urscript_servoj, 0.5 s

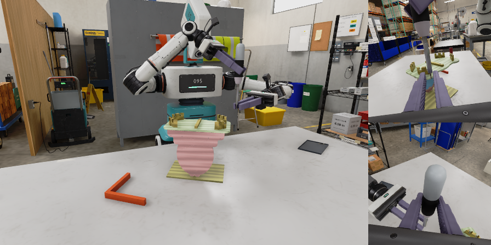R joints 95 21 -49 99 -108 83 29, 535 30 363, 58 59 -57, 71 -71 -1, 32. L joints 74 57 -74 107 -37 24 -61, 528 37 223, 34 -93 -11, -94 -34 0, 17. Torso joints 207. Base. Camera 1328 -427 409, -92 27 -27, 29 96 0
servoj([1.6548, 0.3728, -0.8547, 1.7238, -1.8877, 1.4567, 0.5007]) # right
rq_move(191) # right
servoj([1.2961, 0.9933, -1.2848, 1.8755, -0.6383, 0.4199, -1.0603]) # left
rq_move(221) # left
set_torso([0.207])
set_base([0.000, 0.000, 0.0000])

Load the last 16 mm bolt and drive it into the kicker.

servoj([1.6550, 0.3757, -0.8508, 1.7199, -1.8865, 1.4530, 0.4946]) # right
rq_move(255) # right
servoj([1.2855, 0.9998, -1.2755, 1.8793, -0.6318, 0.4252, -1.0692]) # left
rq_move(233) # left
set_base([0.000, 0.000, 0.0002])
